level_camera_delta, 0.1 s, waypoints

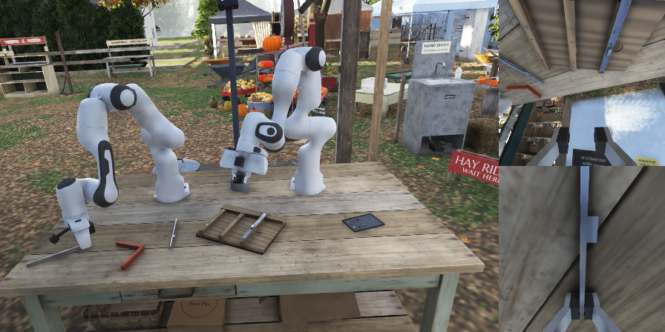R -719 782 1150, 0 100 0, -57 0 82, 4. L -69 565 1244, -27 82 -50, 90 4 -43, 28. Camera 798, -2 38 93, 100 5 0

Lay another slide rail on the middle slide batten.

R500500500500499500496 L500500500500500500500
